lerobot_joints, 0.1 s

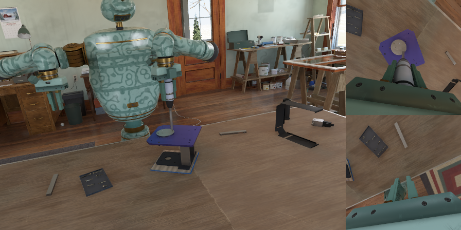R joints 80 74 -64 131 136 -125 114, 360 -319 272, 0 0 -100, -26 -97 0, 18. L joints 89 26 -71 92 133 -133 -47, 505 117 282, 0 -1 -100, -34 94 0, 36. Torso joints 329. Base. Camera 1406 -94 537, -91 22 -34, 27 96 -9
{"right_j1.pos": 80.2, "right_j2.pos": 74.3, "right_j3.pos": -64.1, "right_j4.pos": 130.5, "right_j5.pos": 136.3, "right_j6.pos": -124.7, "right_j7.pos": 114.2, "right_grip.pos": 16, "left_j1.pos": 89.4, "left_j2.pos": 26.2, "left_j3.pos": -71.3, "left_j4.pos": 92.1, "left_j5.pos": 132.6, "left_j6.pos": -133.3, "left_j7.pos": -47.1, "left_grip.pos": 33, "t1.pos": 329.0, "forward.pos": 0.0, "left.pos": 0.0, "turn_left.pos": 0.0}

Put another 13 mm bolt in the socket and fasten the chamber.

{"right_j1.pos": 80.2, "right_j2.pos": 74.4, "right_j3.pos": -64.1, "right_j4.pos": 130.6, "right_j5.pos": 136.3, "right_j6.pos": -124.7, "right_j7.pos": 114.1, "right_grip.pos": 16, "left_j1.pos": 89.3, "left_j2.pos": 26.3, "left_j3.pos": -71.2, "left_j4.pos": 92.3, "left_j5.pos": 132.5, "left_j6.pos": -133.3, "left_j7.pos": -47.2, "left_grip.pos": 24, "t1.pos": 329.1, "forward.pos": 0.0, "left.pos": -0.1, "turn_left.pos": 0.0}
